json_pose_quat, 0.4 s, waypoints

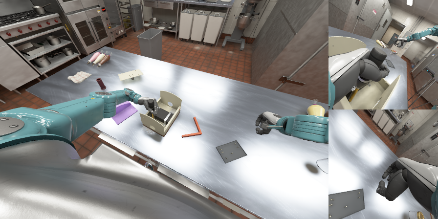R 518 -262 204, 0 0 -100, 100 0 0, 2, tips 18 34 106, 18 60 108, 6 43 74. L 423 235 150, -60 -76 -24, -78 63 -6, 0, tips 15 -44 122, 21 -48 125, 5 -41 121. Base. Head 25 53. Camera 111 31 673, 55 26 -80, 43 -91 0
{"right": {"position": [0.518, -0.262, 0.204], "rotation": [0.000, 0.706, 0.708, 0.002], "gripper": 0.002, "thumb": [0.018, 0.034, 0.106], "index": [0.018, 0.060, 0.108], "middle": [0.006, 0.043, 0.074]}, "left": {"position": [0.423, 0.235, 0.150], "rotation": [0.546, 0.322, -0.718, 0.286], "gripper": 0.000, "thumb": [0.015, -0.044, 0.122], "index": [0.021, -0.048, 0.125], "middle": [0.005, -0.041, 0.121]}, "base": [0.000, 0.000, 0.000], "head": [0.439, 0.921]}

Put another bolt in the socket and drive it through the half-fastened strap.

{"right": {"position": [0.519, -0.262, 0.204], "thumb": [0.018, 0.034, 0.107]}, "left": {"position": [0.425, 0.237, 0.150], "rotation": [0.545, 0.325, -0.717, 0.288], "thumb": [0.028, -0.074, 0.105], "index": [0.017, -0.013, 0.101], "middle": [0.005, -0.035, 0.117]}, "head": [0.437, 0.921]}
